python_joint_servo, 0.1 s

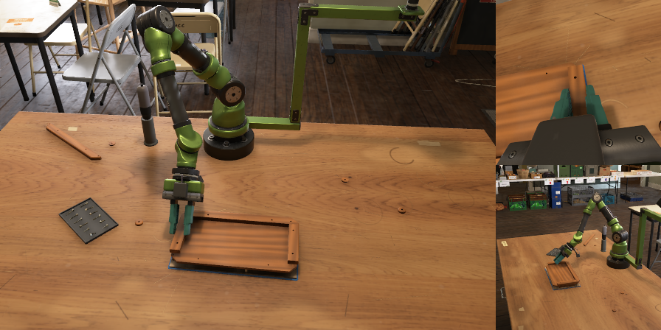R joints 60 38 52 133 -161 31 119, 442 -81 52, 71 -3 -70, -5 -100 0, 24. Camera 1166 121 830, -79 -4 -61, -6 100 1
arm.servo_j([1.053, 0.657, 0.901, 2.327, -2.810, 0.533, 2.078])
arm.gripper.move(0.024)

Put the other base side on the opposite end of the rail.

arm.servo_j([1.059, 0.660, 0.902, 2.328, -2.816, 0.531, 2.075])
arm.gripper.move(0.000)
